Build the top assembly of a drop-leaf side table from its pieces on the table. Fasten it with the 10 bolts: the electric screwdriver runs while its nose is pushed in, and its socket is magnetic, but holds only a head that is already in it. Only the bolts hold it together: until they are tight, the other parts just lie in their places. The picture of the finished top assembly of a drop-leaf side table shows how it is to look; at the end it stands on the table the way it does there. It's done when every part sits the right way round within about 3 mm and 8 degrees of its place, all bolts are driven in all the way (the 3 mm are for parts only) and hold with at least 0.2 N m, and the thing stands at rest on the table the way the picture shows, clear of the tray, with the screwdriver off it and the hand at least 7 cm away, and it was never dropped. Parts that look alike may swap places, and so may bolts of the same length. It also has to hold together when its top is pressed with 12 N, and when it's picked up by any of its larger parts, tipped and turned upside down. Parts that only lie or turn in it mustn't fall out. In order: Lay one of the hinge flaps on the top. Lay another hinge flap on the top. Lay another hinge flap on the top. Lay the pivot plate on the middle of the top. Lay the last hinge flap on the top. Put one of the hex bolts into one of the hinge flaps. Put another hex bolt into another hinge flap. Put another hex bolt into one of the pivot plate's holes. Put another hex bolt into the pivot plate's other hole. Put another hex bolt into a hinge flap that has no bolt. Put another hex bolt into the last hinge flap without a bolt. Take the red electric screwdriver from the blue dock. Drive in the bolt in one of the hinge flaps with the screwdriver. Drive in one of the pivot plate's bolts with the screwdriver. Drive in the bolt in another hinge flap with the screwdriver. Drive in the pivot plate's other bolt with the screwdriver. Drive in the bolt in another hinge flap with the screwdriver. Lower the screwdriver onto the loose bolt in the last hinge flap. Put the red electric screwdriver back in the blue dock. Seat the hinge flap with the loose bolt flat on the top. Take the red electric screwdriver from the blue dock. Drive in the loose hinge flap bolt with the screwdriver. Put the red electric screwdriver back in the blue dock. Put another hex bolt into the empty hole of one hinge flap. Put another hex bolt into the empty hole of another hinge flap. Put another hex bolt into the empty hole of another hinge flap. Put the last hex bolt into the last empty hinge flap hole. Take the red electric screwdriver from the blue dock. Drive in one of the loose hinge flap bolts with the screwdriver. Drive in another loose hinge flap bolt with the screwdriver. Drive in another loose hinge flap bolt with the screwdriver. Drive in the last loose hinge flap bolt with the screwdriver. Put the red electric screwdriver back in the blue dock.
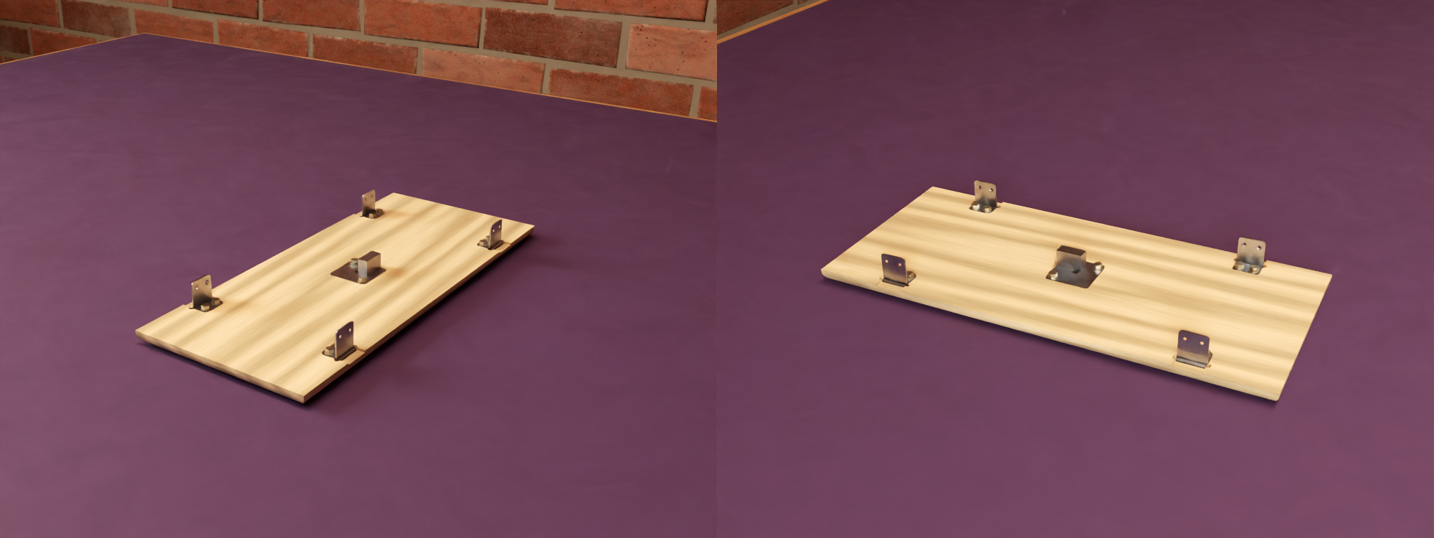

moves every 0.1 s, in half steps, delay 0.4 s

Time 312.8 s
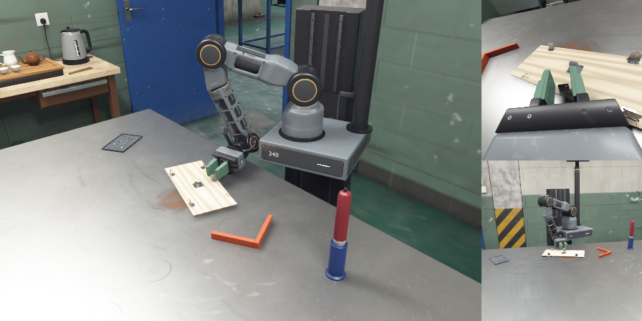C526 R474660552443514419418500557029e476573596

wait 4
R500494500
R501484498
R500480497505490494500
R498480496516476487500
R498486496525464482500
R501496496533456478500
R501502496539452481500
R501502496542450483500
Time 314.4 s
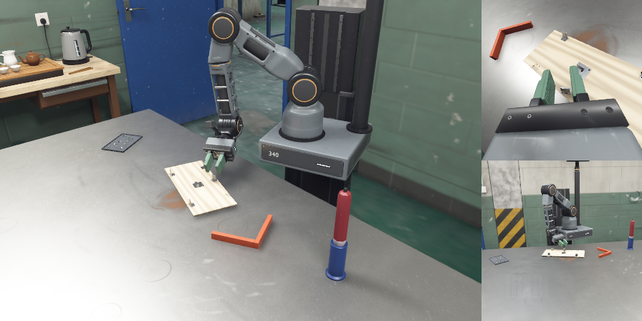C526 R475656550481546413403505523029e491548593

R496504505544448503497
R495502506543448507500
R495500506542448512497
R492500506543448514500
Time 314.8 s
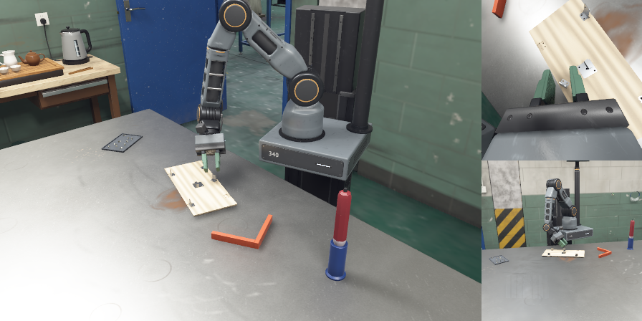C526 R474657551514572432401508488026e497541585

R489502507542446519497
R489502507537446521500
R489500507533450522500
R488498505529454524500
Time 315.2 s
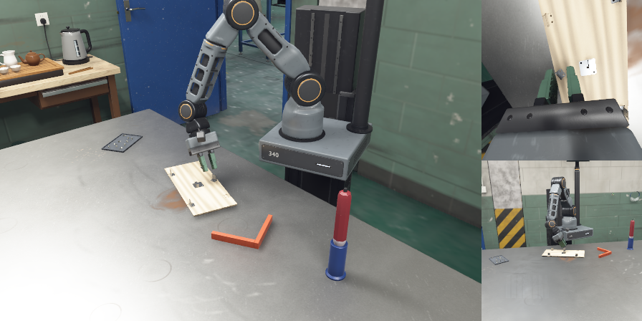C526 R473658552528588462410511458020e500540579

R492498504523464519500
R495498503514476511500
R496500502506488505503
R499500502
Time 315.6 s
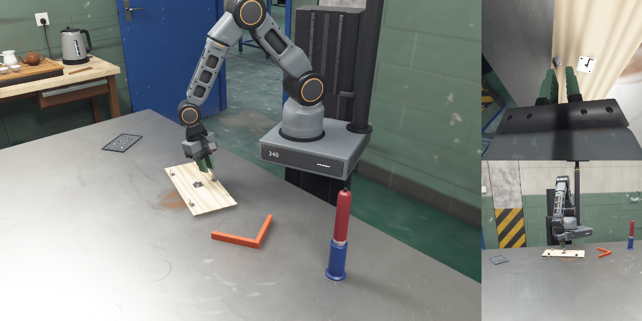C526 R470658554518598502433514427017e505538569

R500500500502500501500
R502500501500500500497
R500500500500500500500
R500500500
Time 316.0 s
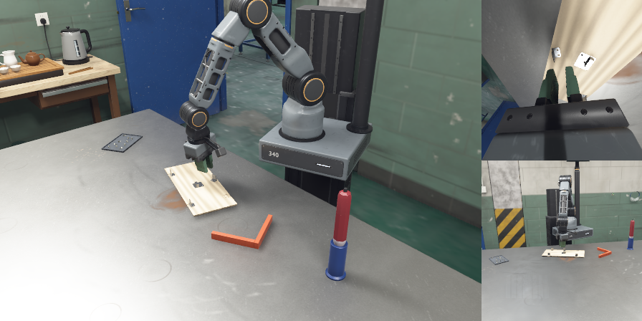C526 R469657554510599513444516419017e506537567

hold
hold
hold
hold
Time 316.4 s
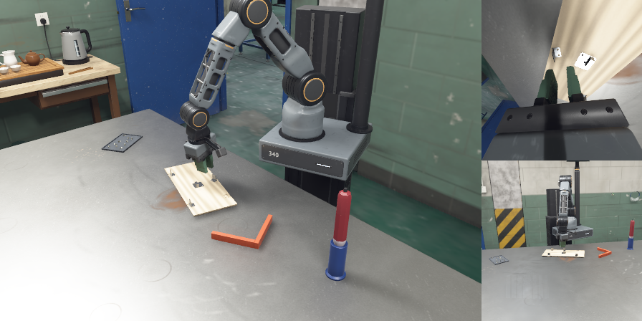C526 R469657555509599513443516419018e506537567

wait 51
R504504501
R513510503500502500500
R520518504500504500500
R527526504500504500500
R522528502
R510524500
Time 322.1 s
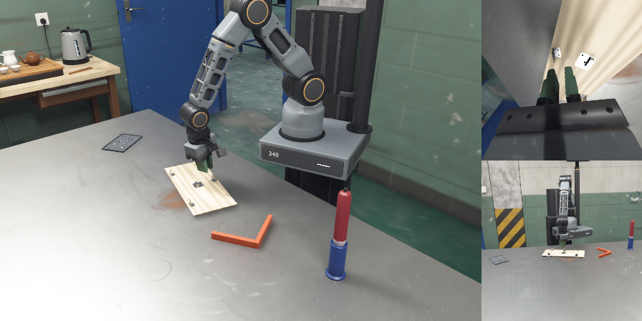C526 R469658555509599513443516419014e506537567

R503516500
R500508500
hold
hold
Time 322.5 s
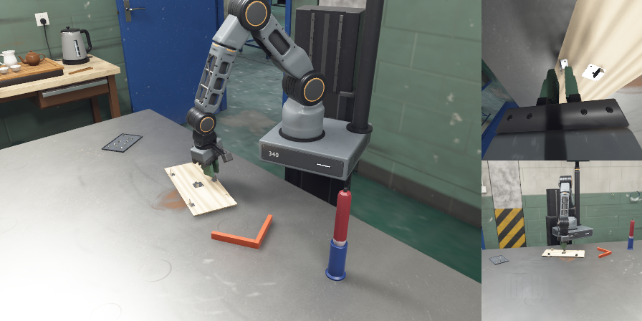C526 R474663555510599513442516420014e504539565

R500500500499500502486
hold
hold
hold
